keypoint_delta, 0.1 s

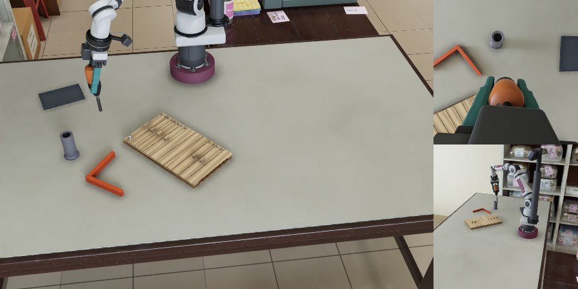R -370 887 1236, -28 96 3, -34 -12 93, 37. Camera 1130, 0 67 74, 100 1 0

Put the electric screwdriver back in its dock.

R452494488508498490503506468
